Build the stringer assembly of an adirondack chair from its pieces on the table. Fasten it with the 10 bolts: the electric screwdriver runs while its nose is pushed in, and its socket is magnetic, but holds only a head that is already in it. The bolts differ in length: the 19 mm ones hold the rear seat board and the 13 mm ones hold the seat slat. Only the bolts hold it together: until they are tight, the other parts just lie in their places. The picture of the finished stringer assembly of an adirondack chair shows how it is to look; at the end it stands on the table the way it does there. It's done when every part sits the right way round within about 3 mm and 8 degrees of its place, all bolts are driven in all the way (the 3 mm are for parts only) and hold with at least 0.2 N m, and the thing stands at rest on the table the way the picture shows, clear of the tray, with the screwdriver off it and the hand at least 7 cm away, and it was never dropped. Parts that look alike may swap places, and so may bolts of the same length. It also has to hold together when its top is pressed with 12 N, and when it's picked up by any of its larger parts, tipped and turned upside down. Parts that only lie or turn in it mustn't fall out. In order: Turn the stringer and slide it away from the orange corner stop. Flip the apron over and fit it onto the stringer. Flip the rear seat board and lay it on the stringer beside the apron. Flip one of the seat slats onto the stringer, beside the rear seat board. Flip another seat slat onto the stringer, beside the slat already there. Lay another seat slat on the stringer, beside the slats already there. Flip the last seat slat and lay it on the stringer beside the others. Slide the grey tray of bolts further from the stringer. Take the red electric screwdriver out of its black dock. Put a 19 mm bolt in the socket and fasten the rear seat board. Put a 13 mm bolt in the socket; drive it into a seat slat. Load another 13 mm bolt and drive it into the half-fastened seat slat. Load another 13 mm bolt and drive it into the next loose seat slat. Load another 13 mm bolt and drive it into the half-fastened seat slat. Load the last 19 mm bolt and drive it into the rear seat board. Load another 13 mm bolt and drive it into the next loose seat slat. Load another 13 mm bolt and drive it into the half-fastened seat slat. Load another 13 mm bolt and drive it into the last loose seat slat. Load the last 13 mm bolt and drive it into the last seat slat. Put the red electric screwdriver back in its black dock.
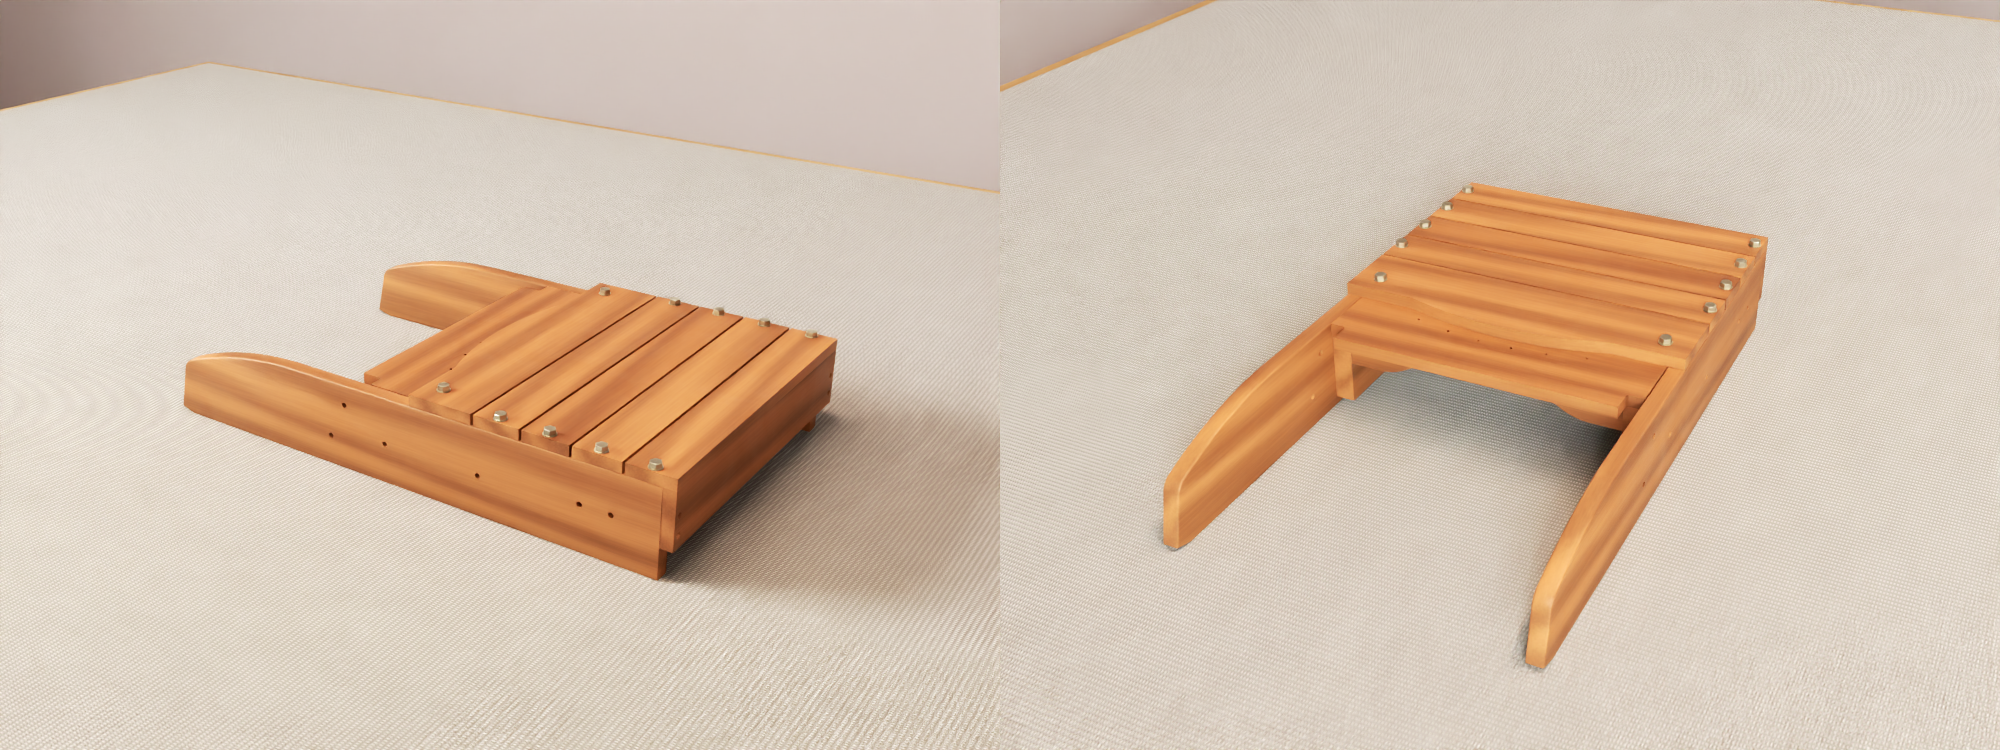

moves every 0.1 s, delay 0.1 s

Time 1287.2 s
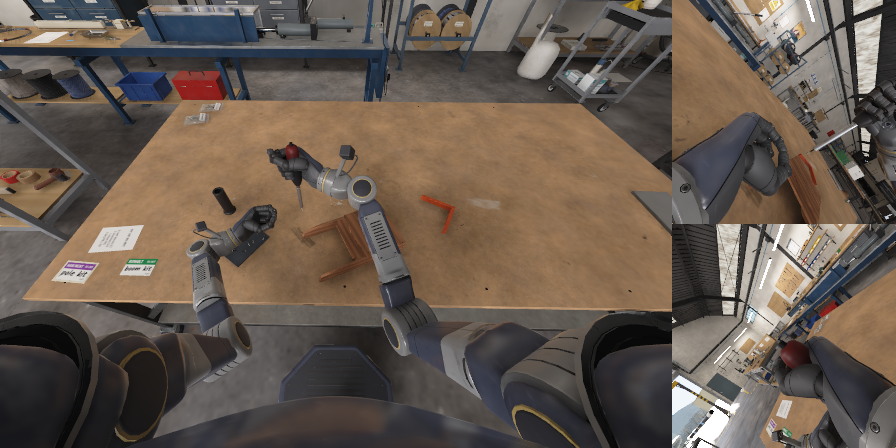C555 R460589353403495477477494597000t535565602i520538568m506537568r491532564l479530562e540626272 L455641352600497500500501400000t517458606i519448607m507456566r490458559l478460553e443630261 E500555

R541509512 L513498504502503533500t500505501i499495501m499500507r500502504l500501505
R541510512m500506488 L515498504502502534500t500505501i499495501r500502504
R541509513t499507495 L516500504501502534500m500500505r500500502
R540509513 L519502504500501533500t500502500r500500502l501500502
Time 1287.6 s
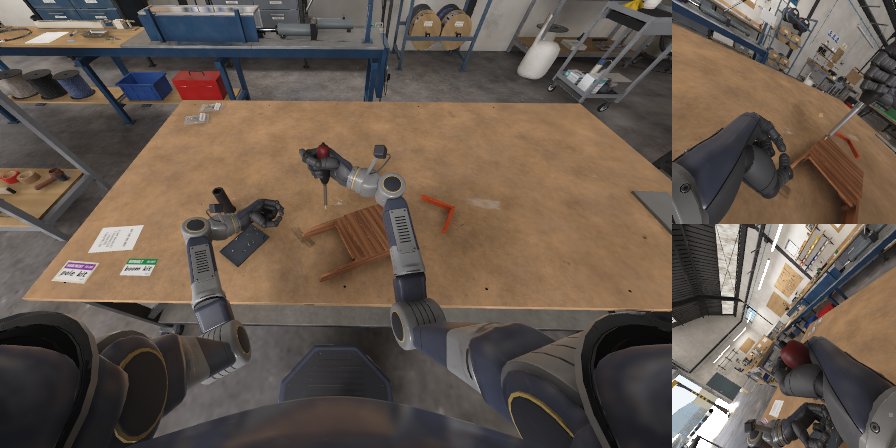C555 R478594359403495476476494597000t535565602i520538568m506537568r491532564l479530562e544626273 L459643354589545496495501400000t517463606i518443608m506456572r490460564l478461558e443631259 E500555

R538510512 L522504503500499533500r500499502
R534511509500500498500 L526507503500497534500
R526513507 L530509503500495534500
R517515505r498509489 L532511503500494533500
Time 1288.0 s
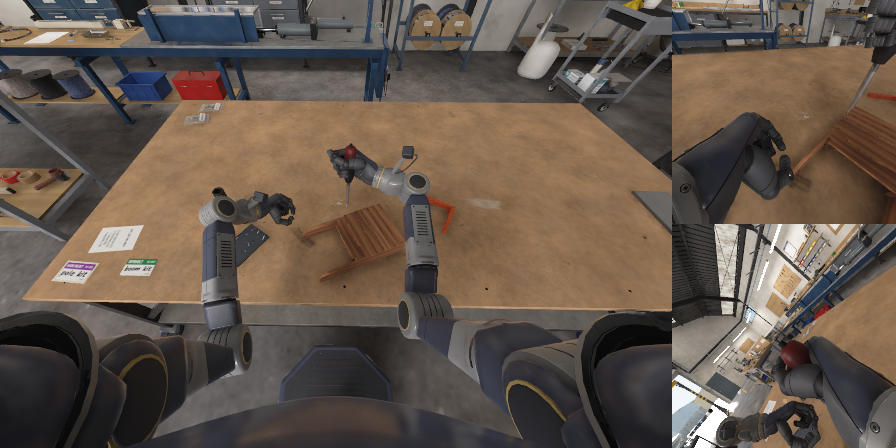C555 R494599365403496476476494597000t535565602i520538568m506537568r491532564l479530562e547625277 L467646356556582496497497400001t517464606i518441608m506456574r490460566l479461560e445631259 E500555

R508517502 L533512503499493533500
R503517500m499506488 L531513504500493532500
R501516498r499509489 L528513503500494530500
R500513498 L522513502500495525500
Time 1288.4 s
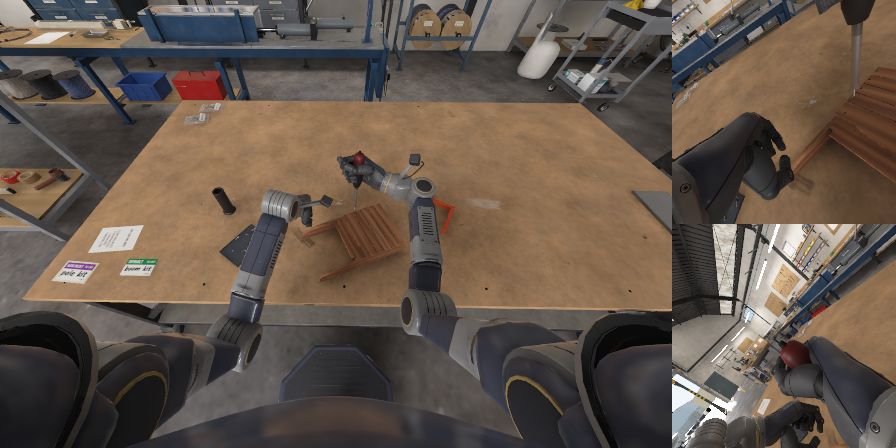C555 R499606367403496476476494597000t535565602i520538568m505537568r490532564l479530562e548625277 L479652358511599498508497400001t517465606i518441608m506456574r490460566l479461560e449630265 E500555

R500508499 L515513502501496517500
R499504499 L508514500501498509500
L503513499500499504500
Rm500506487 L500511499
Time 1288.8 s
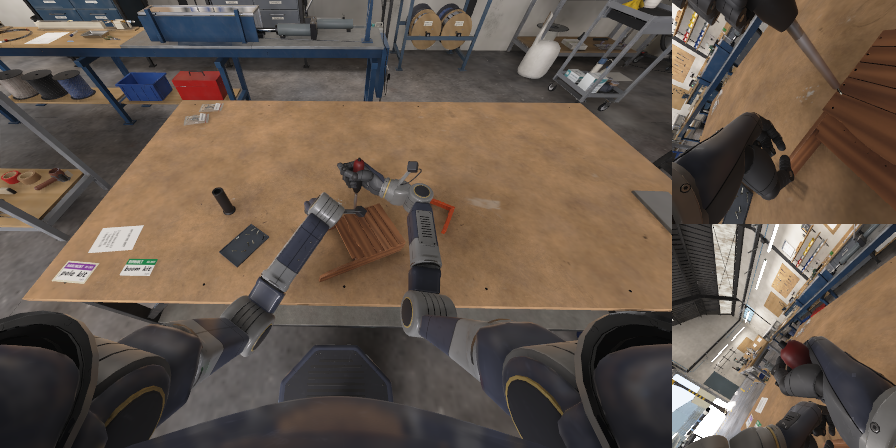C555 R499611366403496476476494597000t535565602i520538568m505537568r491532564l479530562e548625276 L485658359484599498514500401001t517465606i518441608m506456574r490460566l479461560e453627271 E500555

L500508499
L499505499
R500499499
hold
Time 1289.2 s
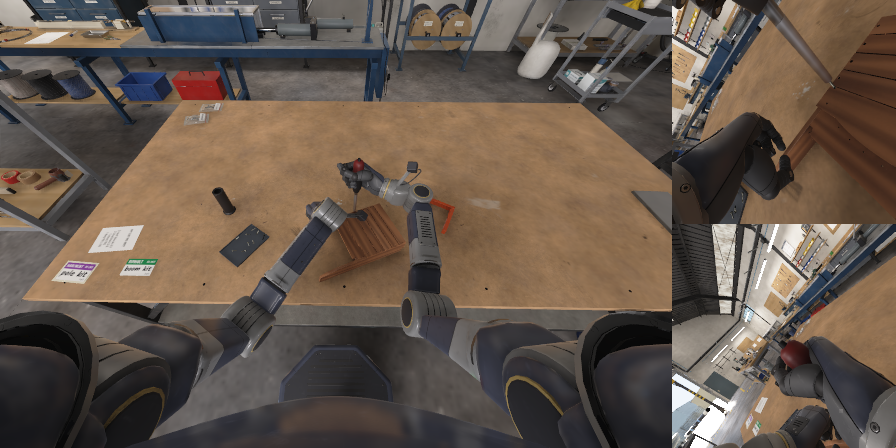C555 R499611366403496476476494597000t535565602i520538568m505537568r491532564l479530562e548625277 L486662359483599498514500401001t517465606i518441608m506456574r490460566l479461560e453627271 E500555

Rm501506488
Rr500509489
hold
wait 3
Rr499509489
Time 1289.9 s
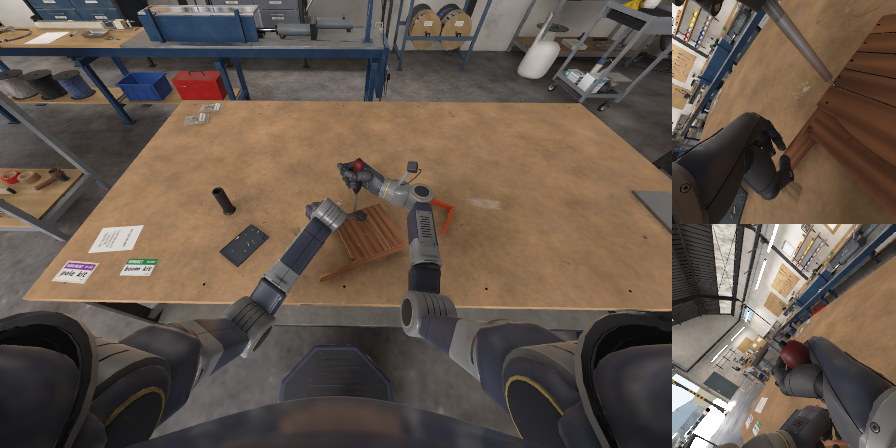C555 R499611367403496476476494597000t535565602i520538568m506537568r491532564l479530562e548625277 L485662359483599498514500401001t517465606i518441608m506456574r490460566l479461560e453627271 E500555

Rm500506488
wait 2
Rl499509487
Ri502508487
hold
Rl500509487
Rm499506488
hold
Ri501508487
hold
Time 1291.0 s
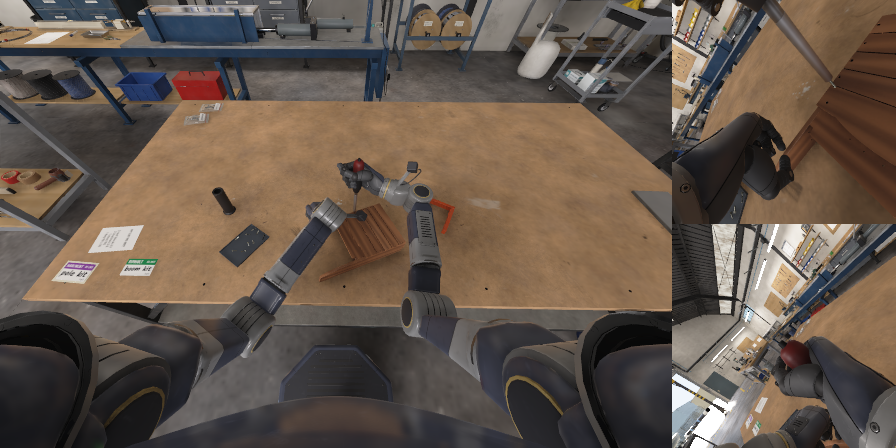C555 R499611367403496476476494597000t535565602i520538568m505537568r491532564l479530562e548625277 L485662359483599498514500401001t517465606i518441608m506456574r490460566l479461560e453627271 E500555

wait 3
Rm500506488r498509489
hold
hold
Rr499509489
hold
R499499498
R497500498m501506488
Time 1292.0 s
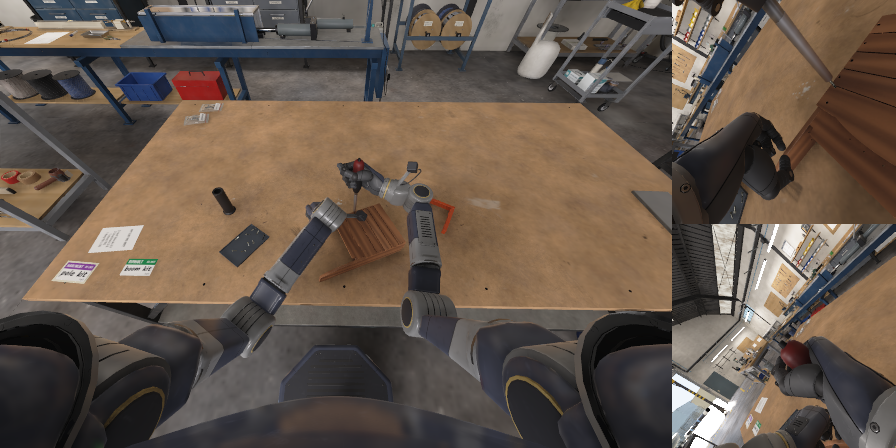C555 R499611367403496476476494597000t535565602i520538568m505537568r491532564l479530562e548625277 L486662359483599498514500401001t517465606i518441608m506456574r490460566l479461560e453627271 E500555

R493501498
R490502497
R489502497
R491503497
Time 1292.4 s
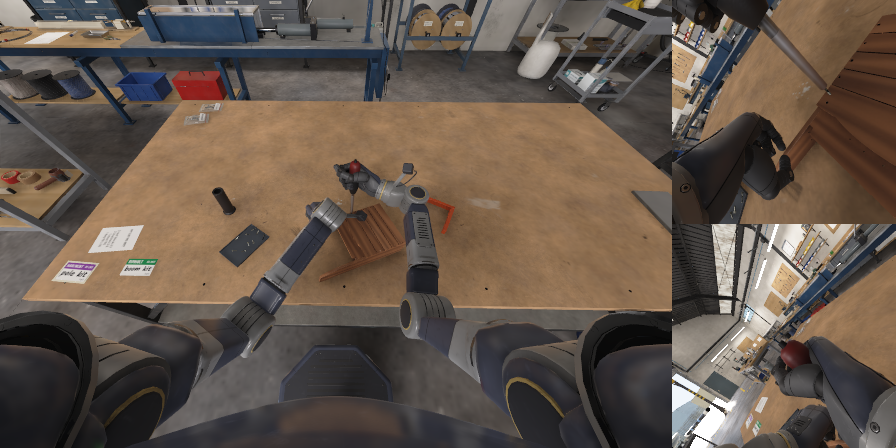C555 R496612366403496476476494597000t535565602i520538568m506537568r491532564l479530562e547625276 L485662359483599498514500401001t517465606i518441608m506456574r490460566l479461560e453627271 E500555

R494503497
hold
R500500499m500506488
hold
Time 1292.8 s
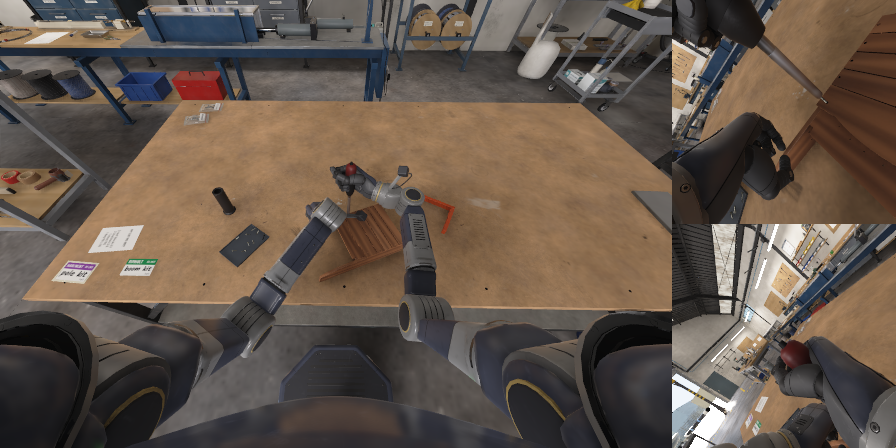C555 R494613365403496476476494597000t535565602i520538568m506537568r491532564l479530562e547626275 L486662359483599498514500401001t517465606i518441608m506456574r490460566l479461560e453627271 E500555

hold
Rr500509489
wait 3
Rm499506488r499509489
hold
hold
Rl499509487
hold
hold
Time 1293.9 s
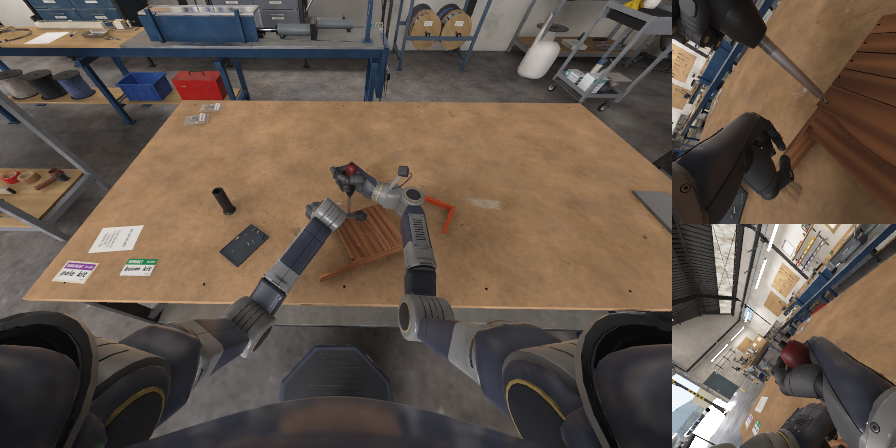C555 R494613366403496476476494597000t535565602i520538568m505537568r491532564l479530562e547625275 L486662359483599498514500401001t517465606i518441608m506456574r490460566l479461560e453627271 E500555

Rm500506488
hold
Ri501508487
R499499499l500509487
hold
R499499500
R499500500t499507496
R499501499
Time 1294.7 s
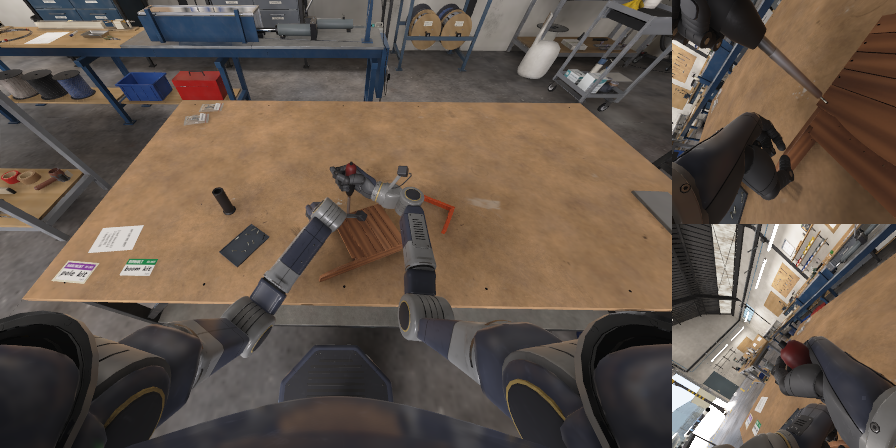C555 R494614366403496476476494597000t535565602i520538568m505537568r491532564l479530562e547625275 L486662359483599498514500401001t517465606i518441608m506456574r490460566l479461560e453627271 E500555

R500501498m501506488
R500501498
R500502499r498509489
hold
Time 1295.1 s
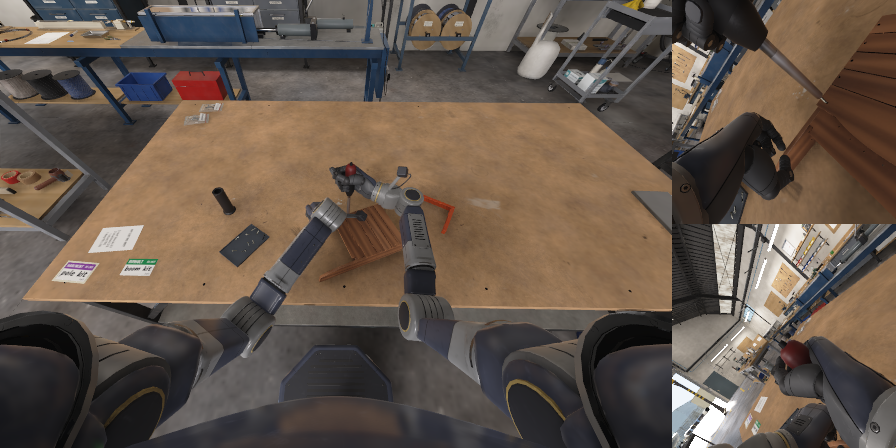C555 R494614366403497476476494597000t535565603i520538568m506537568r491532564l479530562e547625275 L486662359483599498514500401001t517465606i518441608m506456574r490460566l479461560e453627271 E500555

R500502499
Rt498507495r499509489
Rm500506488 L500499499
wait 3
R500500499
R500499499
R500498499m499506488
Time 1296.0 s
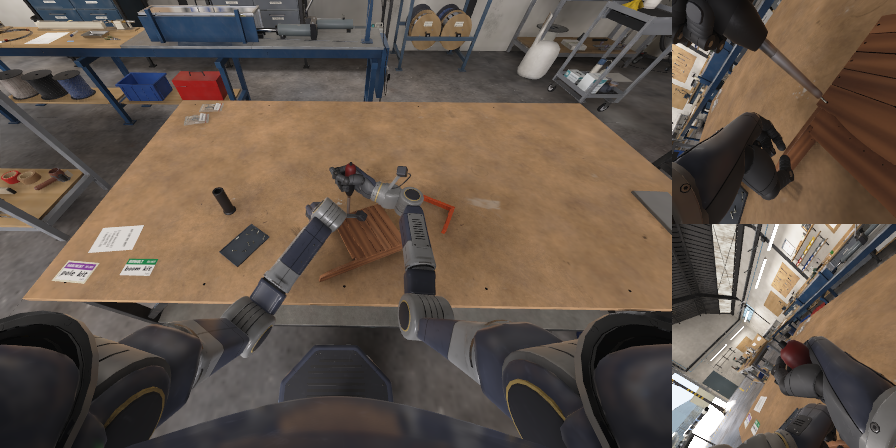C555 R494614366403497476476494597000t535565602i520538568m506537568r491532564l479530562e547625276 L486662359483599498514500401001t517465606i518441608m506456574r490460566l479461560e453627271 E500555

R501496499
hold
hold
hold
